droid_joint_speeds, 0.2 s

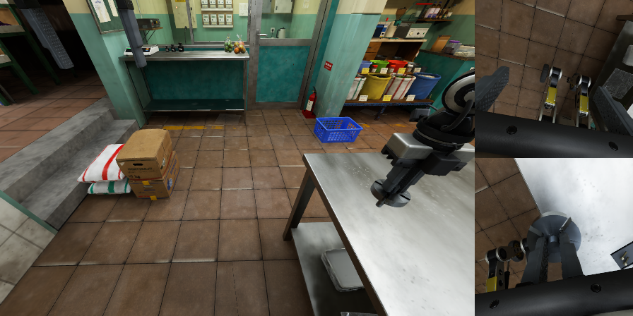R joints 122 75 -117 113 -82 90 44, 378 -350 192, -1 -1 -100, -13 -99 1, 16. L joints 128 38 -94 77 -64 115 -131, 444 224 428, 0 0 -100, 8 -100 0, 110. Torso joints 362. Base. Head 0 40. Camera 126 2 485, 77 0 -64, 0 -100 0

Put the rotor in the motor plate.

[0.11, 0.35, -0.01, 0.14, -0.08, 0.15, 0.01, 1.00, -0.07, -0.24, 0.05, -0.21, -0.02, -0.04, -0.12, 0.00, 0.001, -0.007, 0.000, 0.08, 0.00, 0.00]
